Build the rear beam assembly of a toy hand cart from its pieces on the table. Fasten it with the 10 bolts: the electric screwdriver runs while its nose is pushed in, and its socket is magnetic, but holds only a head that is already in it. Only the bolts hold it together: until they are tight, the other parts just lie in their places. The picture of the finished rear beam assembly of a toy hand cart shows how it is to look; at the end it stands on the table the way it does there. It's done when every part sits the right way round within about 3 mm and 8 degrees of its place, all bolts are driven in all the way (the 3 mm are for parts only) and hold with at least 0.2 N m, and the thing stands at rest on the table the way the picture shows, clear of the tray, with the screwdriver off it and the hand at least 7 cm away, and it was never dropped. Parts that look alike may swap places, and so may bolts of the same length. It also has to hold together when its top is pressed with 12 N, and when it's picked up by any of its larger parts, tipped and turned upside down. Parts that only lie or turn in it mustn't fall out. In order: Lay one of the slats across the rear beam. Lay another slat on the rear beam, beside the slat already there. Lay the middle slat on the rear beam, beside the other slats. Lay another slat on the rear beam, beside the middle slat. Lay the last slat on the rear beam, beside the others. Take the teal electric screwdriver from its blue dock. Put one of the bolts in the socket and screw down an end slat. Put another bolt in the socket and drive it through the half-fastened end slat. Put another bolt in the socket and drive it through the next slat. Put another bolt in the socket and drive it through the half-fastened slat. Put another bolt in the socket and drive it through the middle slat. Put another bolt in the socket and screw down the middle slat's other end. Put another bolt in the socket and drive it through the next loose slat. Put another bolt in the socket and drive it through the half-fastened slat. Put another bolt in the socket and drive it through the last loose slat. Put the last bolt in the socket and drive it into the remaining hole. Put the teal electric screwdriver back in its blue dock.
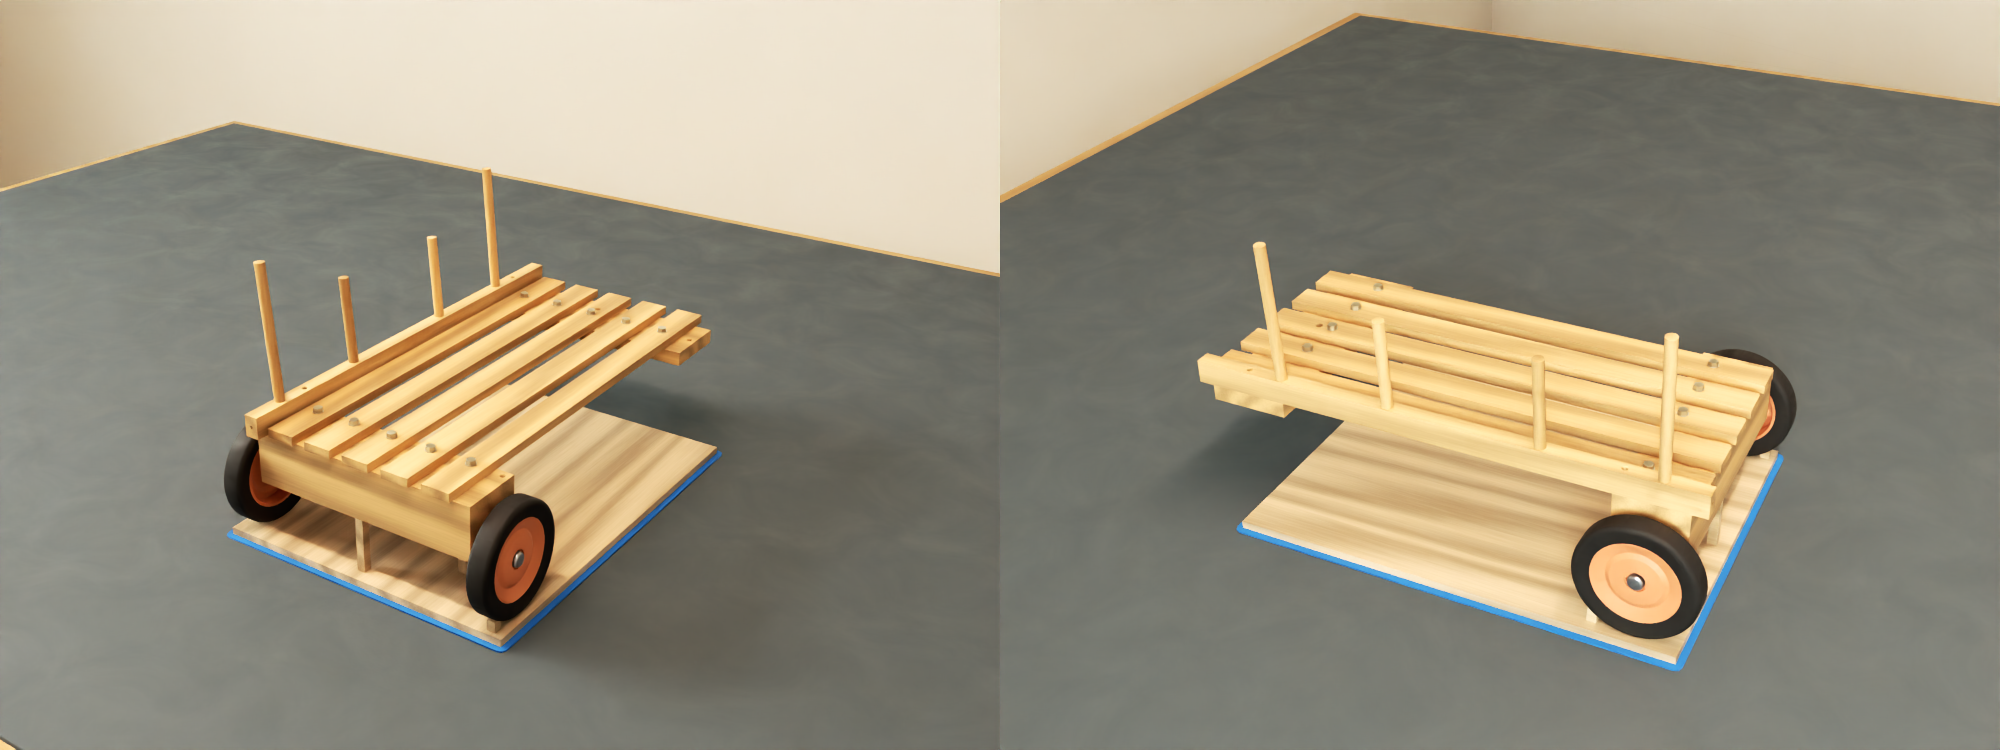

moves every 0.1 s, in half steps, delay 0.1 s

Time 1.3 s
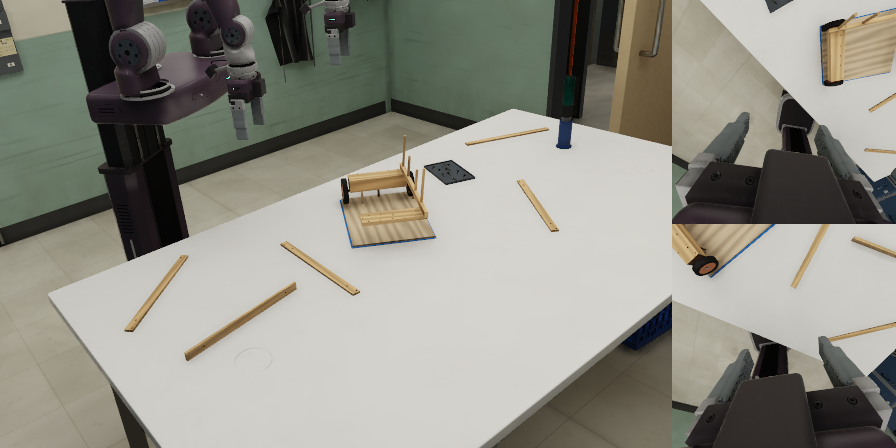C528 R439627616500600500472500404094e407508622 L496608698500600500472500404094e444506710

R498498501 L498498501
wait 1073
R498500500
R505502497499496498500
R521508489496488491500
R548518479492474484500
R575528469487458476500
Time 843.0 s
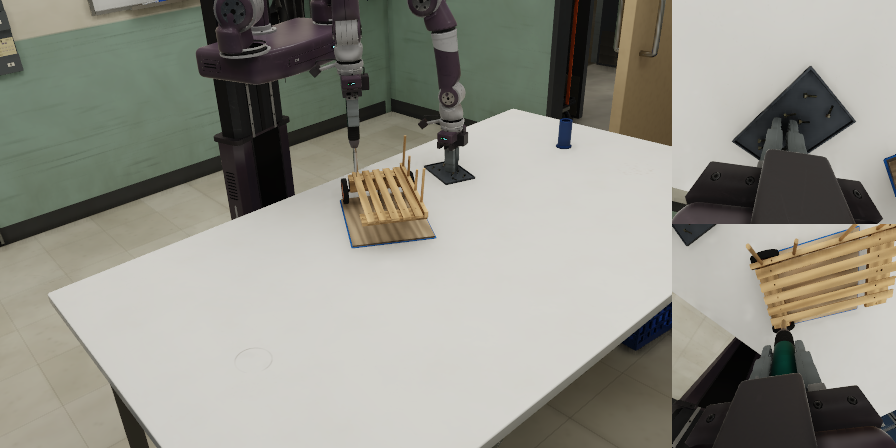C528 R501638649500600500503500400031e492512650 L573697692501600500440500420010e557572700

hold
R498500500
R496500499
R496502499
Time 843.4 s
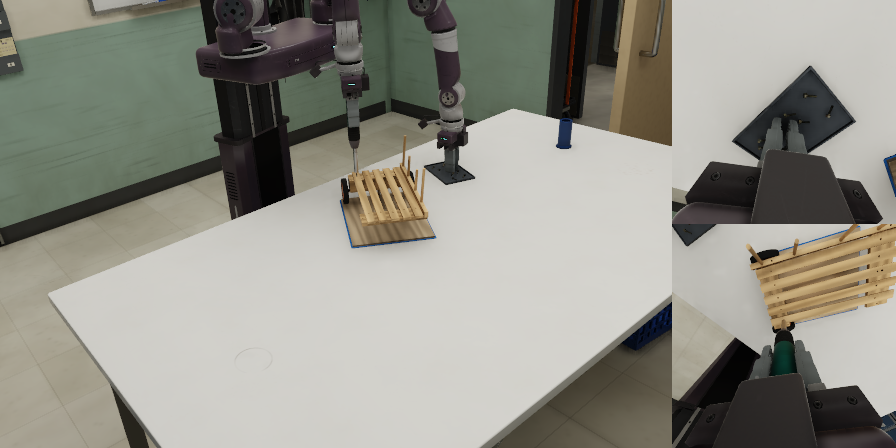C528 R501639649500600500503500400031e492512650 L573697692501600500440500420010e557572700

hold
R498500501
R498500501
R496502501
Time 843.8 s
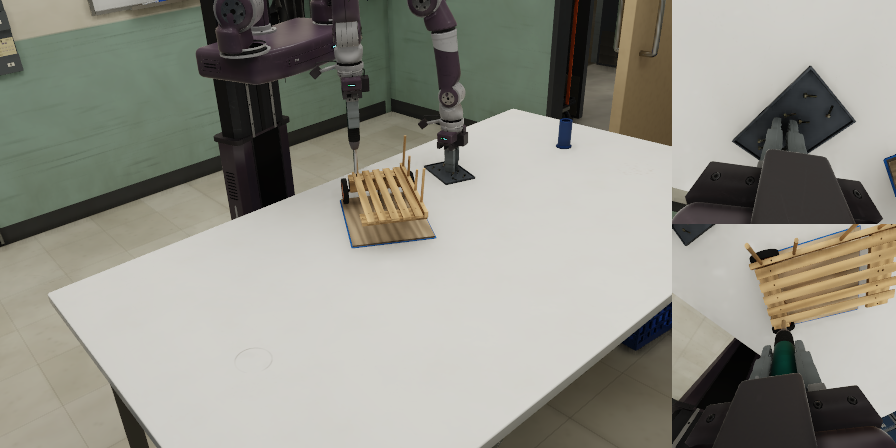C528 R501639649500600501503501400031e492513649 L573697692501600500440500420010e556572700

R496500501
hold
hold
hold
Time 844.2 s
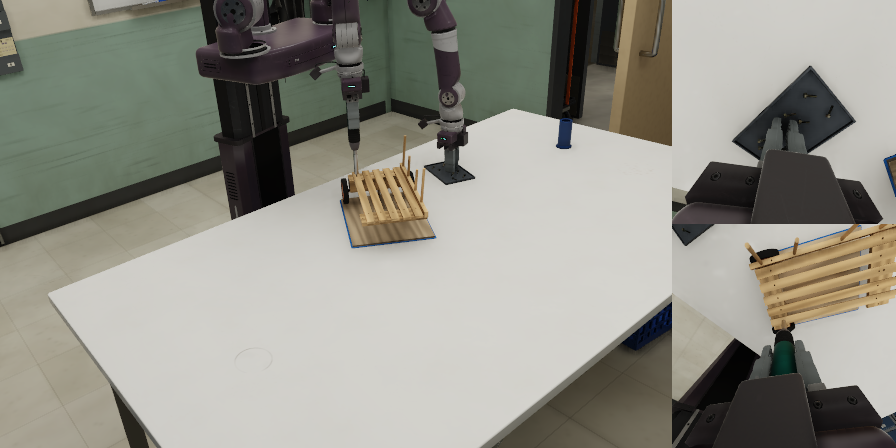C528 R501640649500600500503500400031e492513650 L573696692501600500440500420010e557572700

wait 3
R496502499
R496506499
R498506501
R498506501
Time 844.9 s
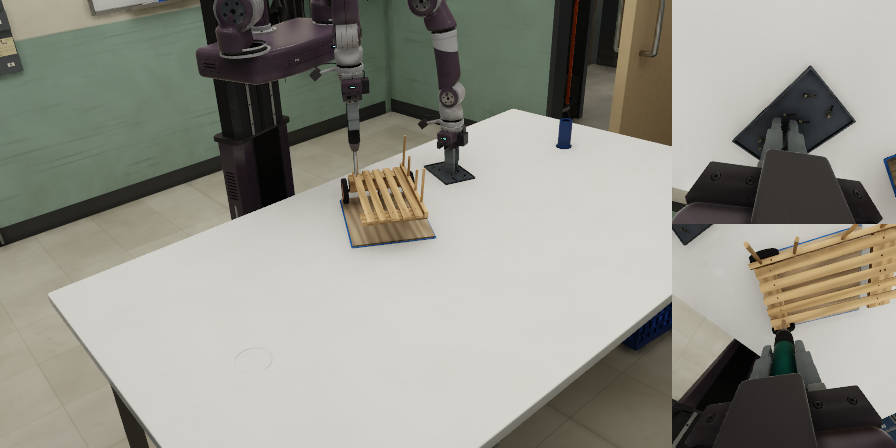C528 R501641649500600501503501400031e492514649 L573696692501600500440500420010e557572700

hold
hold
R496504499
hold
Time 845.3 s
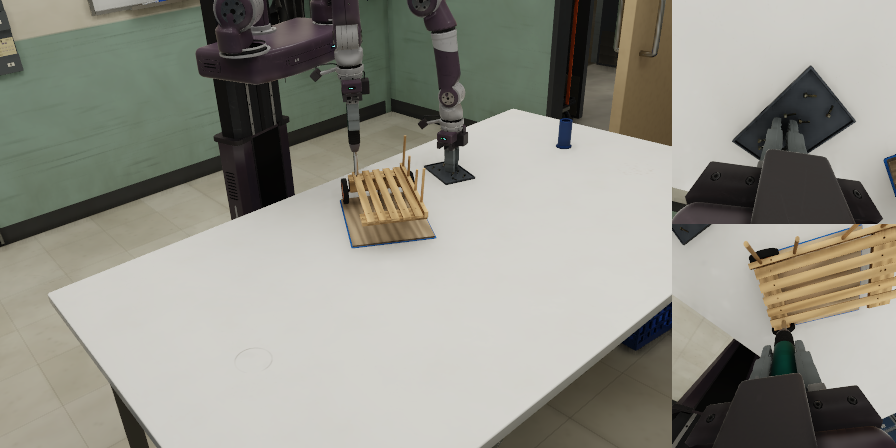C528 R501641649500600500503500400031e492514650 L573697692501600500440500420010e557572700

hold
R498504501
hold
R498504501500502500500
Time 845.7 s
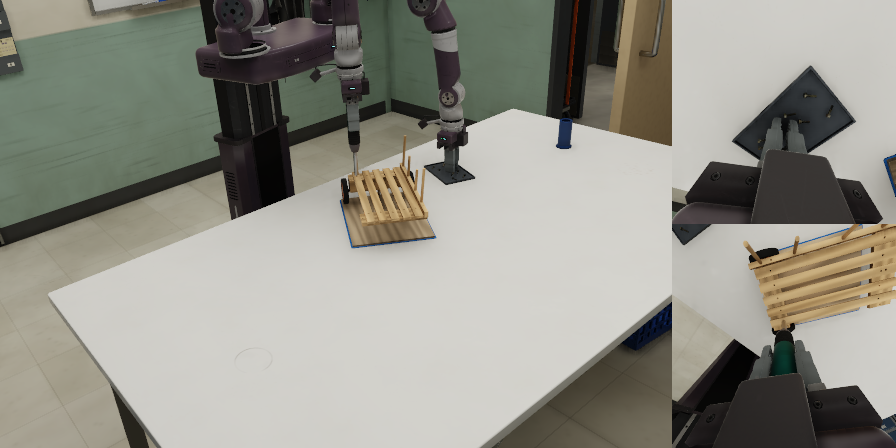C528 R501641649500600500503500400031e492515650 L573697692501600500440500420010e557572700

hold
R496504499
hold
hold
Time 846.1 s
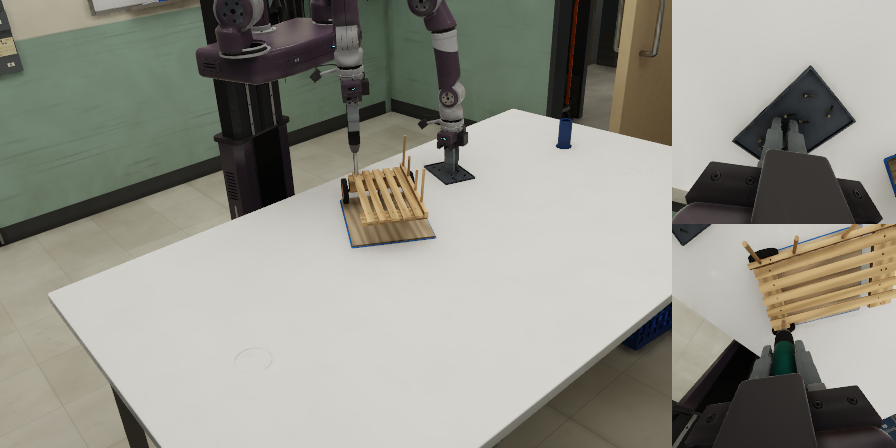C528 R501642649500600500502500400031e492515650 L573697692501600499440500420010e557572700

R498504501
hold
hold
R496504499
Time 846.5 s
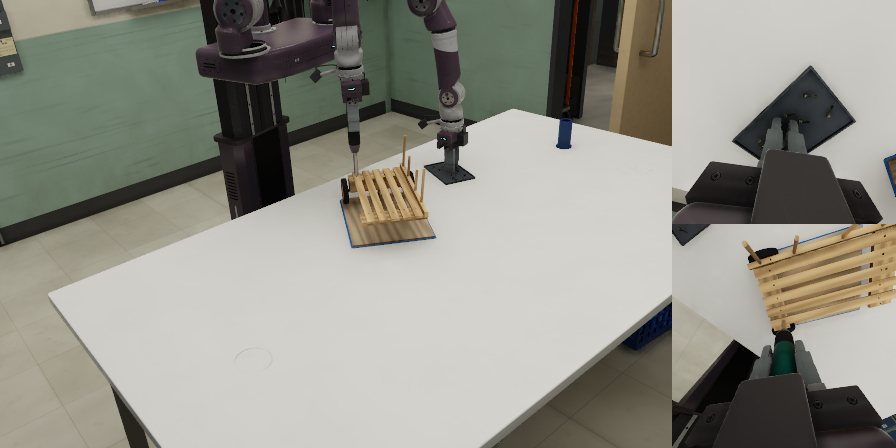C528 R501642649500600500502500400031e492515650 L573697692501600499440500420010e557572700

hold
R498504500
R498504501
hold
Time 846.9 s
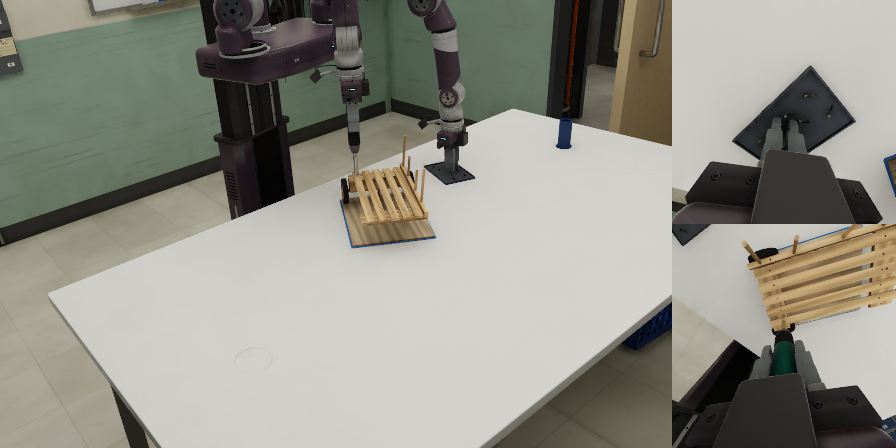C528 R501642649500600500502500400031e492515649 L573696692501600499440500420010e557572700

hold
R496506499
hold
hold
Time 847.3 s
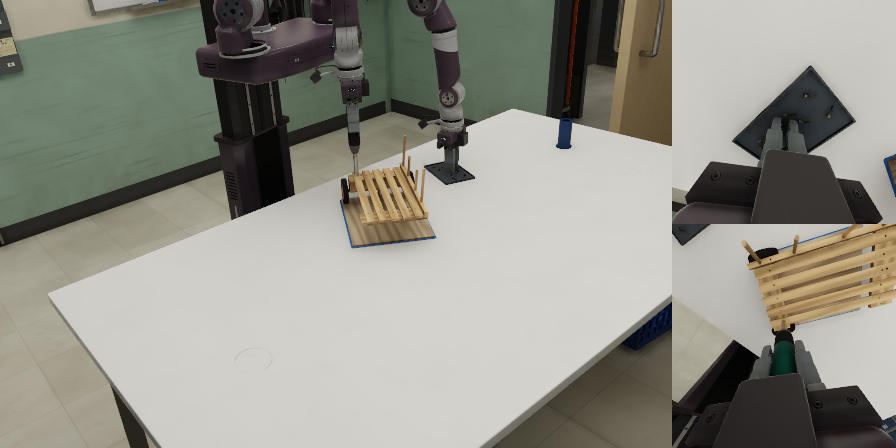C528 R501642649500600500502500400031e492516650 L573696692501600499440500420010e557572700

hold
hold
R498504501500502500500
hold
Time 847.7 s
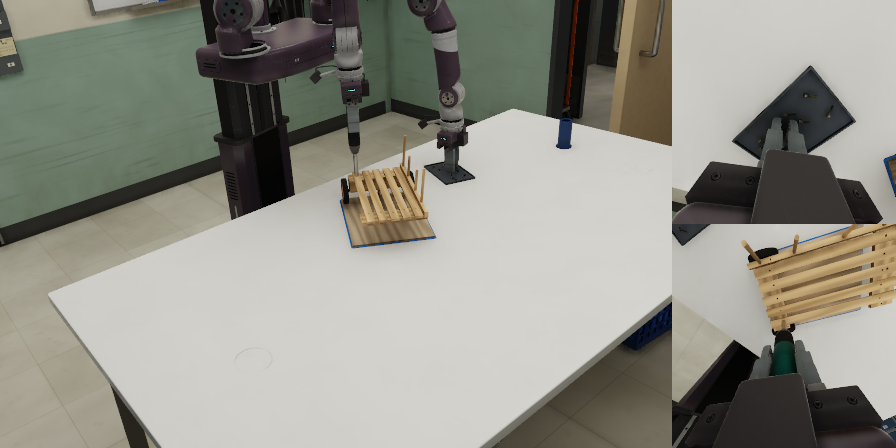C528 R501642649500600500502500400031e492516650 L573697692501600499440500420010e557572700

hold
hold
R498504500
hold
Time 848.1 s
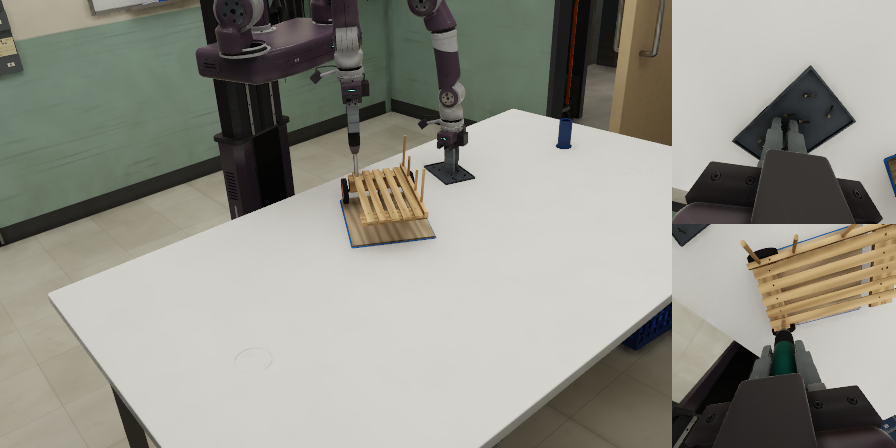C528 R501642649500600500501500400031e492516650 L573696692501600499440500420010e556572700

hold
hold
R498506501
hold
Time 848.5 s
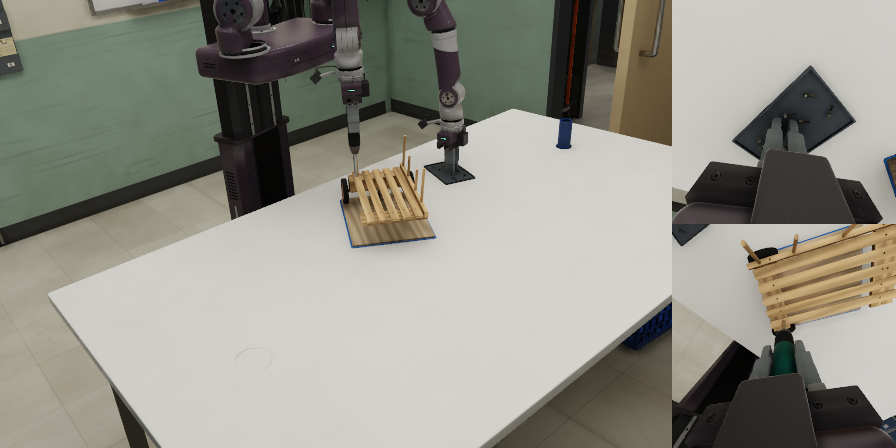C528 R501643649500600500501500400031e492516650 L573696692501600499440500420010e557572700

R498504500
hold
hold
hold
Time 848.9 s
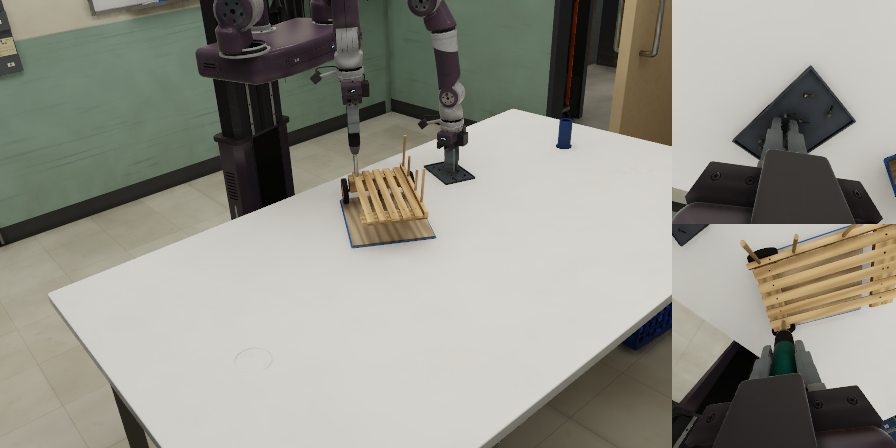C528 R501643649500600500501500400031e492516650 L573697692501600499440500420010e556572700

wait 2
L498498500500502500497
R496502501
R496500501
R496494501 L498498501500500500497
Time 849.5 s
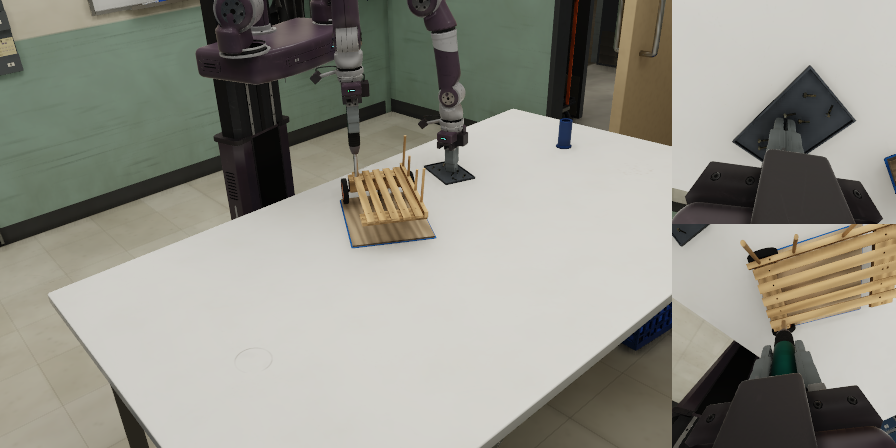C528 R501642649500600500501500400031e492516650 L573697692500600499439500420004e557572700

R496486499
R496476501
R498464501
R498462501
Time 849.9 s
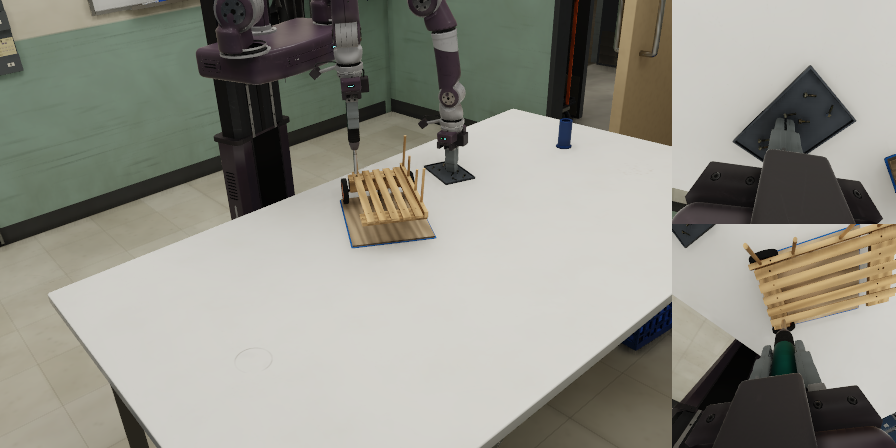C528 R501639649500600500501500400031e491513650 L573696692500600500439500420002e557572701

R498466500 L498498500500500498506
R498476500
R496484499 L498498500500500500500
hold
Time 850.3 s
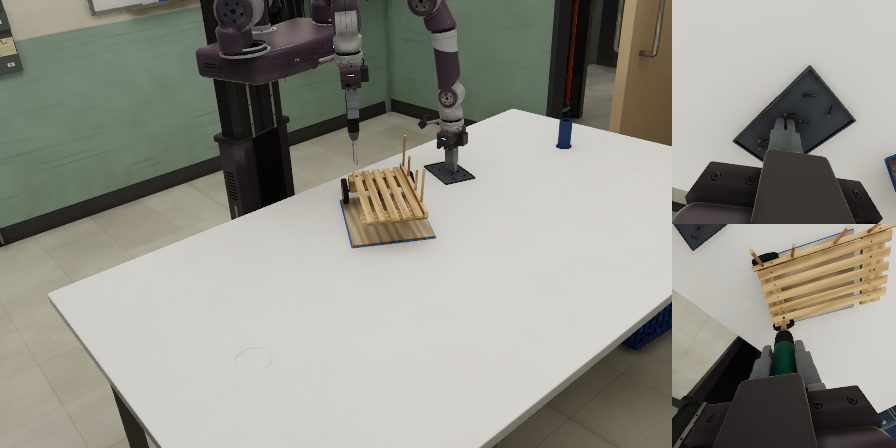C528 R501633649500600500501500400031e492506650 L573696692501600500439500420002e556571700

hold
hold
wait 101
L498492501
L496484501500498500500
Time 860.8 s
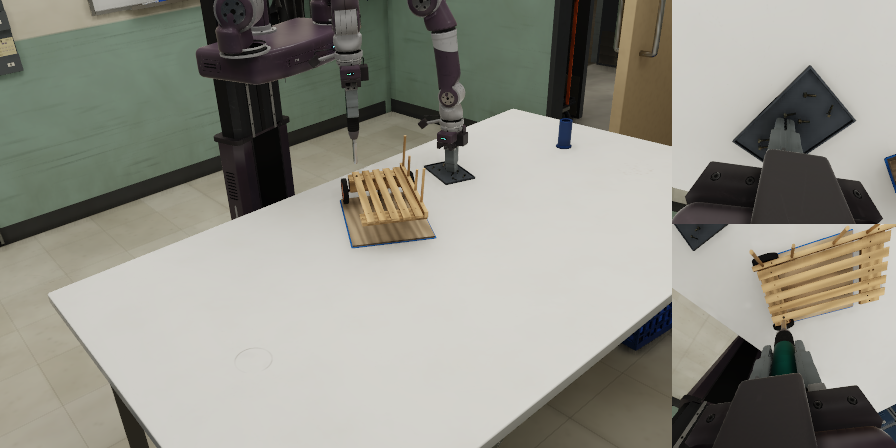C528 R501632649500600500501500400031e492505650 L573696692501600500440500420002e556572700

L490474498497492503500
R498498501 L481466491496484507500
R500496502503500495500 L464458485493472513500
R499492504509498490500 L450452478491460520500
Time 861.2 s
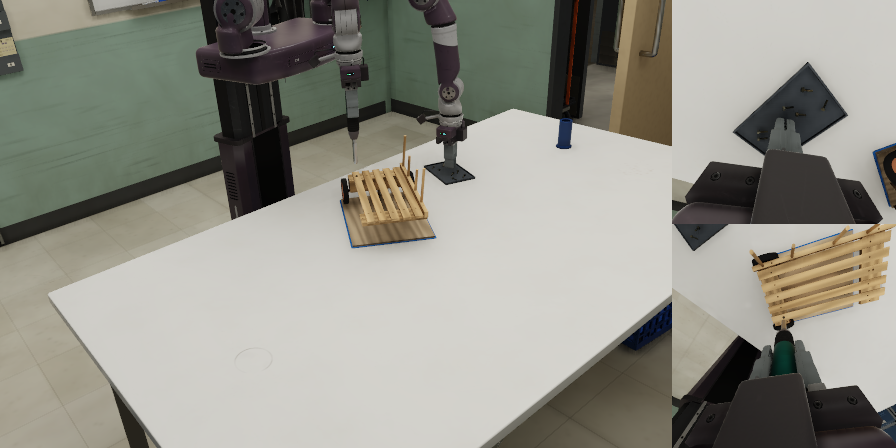C528 R501632649500600500501500400031e492505650 L571692692499600498444498417002e556567700

R499488506512494482500 L439450473488452526500
R500486510516494475500 L433450472489446530500
R501484513522492470500 L429448471490442535500
R503482513522490466500 L425446468493440539500
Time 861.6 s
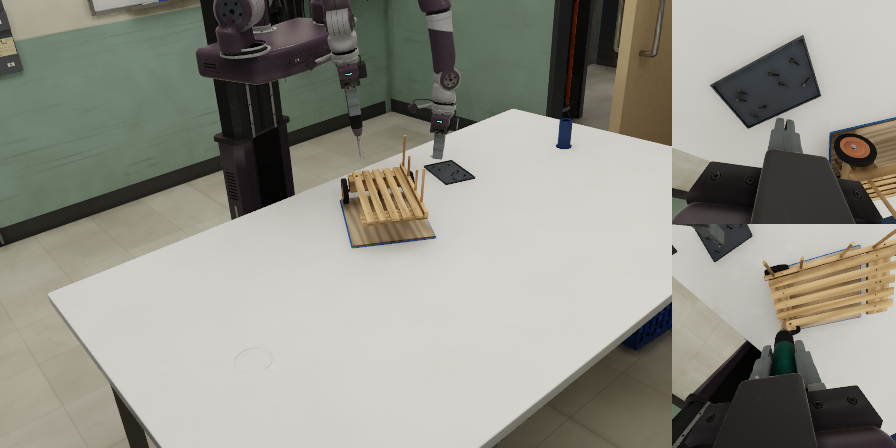C528 R503630650512599509505509401031e479506648 L560682687485598488476485404002e552558702

R505480514523490464500e431516488 L428446466494440542500
R505478514522492466500 L428448466498442545500
R507480514522492466500e477514476 L431448469500444545500
R509484514520492468500e499514471 L435450472502450544500
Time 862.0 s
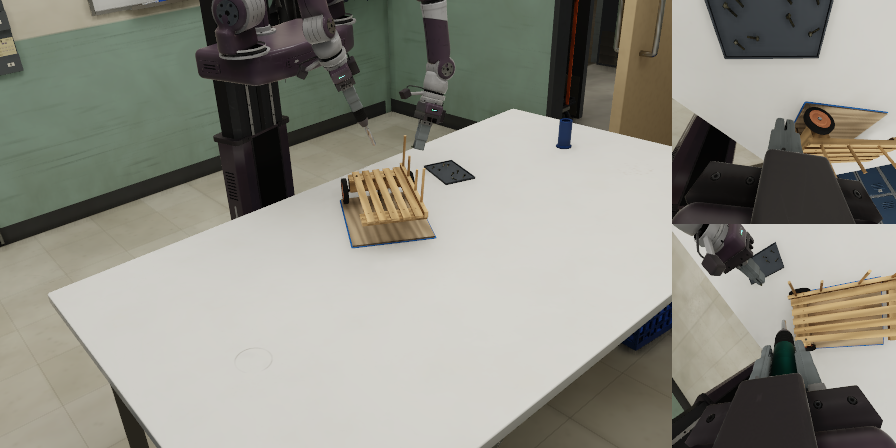C528 R504627653535590527516523404031e464509645 L545671680466590474524482405002e551552702

R509492513514494475500 L440456475503456540500
R511500513510498484500e517520479 L449462480504466536500
R509508514506498491500 L464472485502476525500
R507512512 L479484493501486515500
